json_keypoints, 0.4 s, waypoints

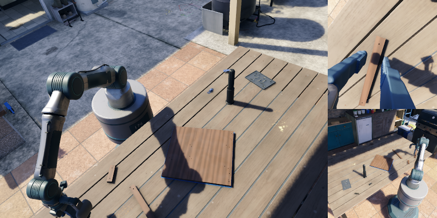R 413 -553 805, 0 1 -100, 85 52 0, 40. Base. Camera 1044 -436 1770, -57 40 -72, 69 71 -15
{"arm": {"points": [413.3, -554.4, 925.0, 387.6, -568.5, 804.9, 438.5, -537.6, 805.1]}, "base": [0.0, 0.0, 0.000]}

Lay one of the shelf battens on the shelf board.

{"arm": {"points": [419.6, -564.5, 923.1, 393.9, -578.7, 803.0, 444.7, -547.7, 803.3]}, "base": [0.0, -0.2, 0.000]}
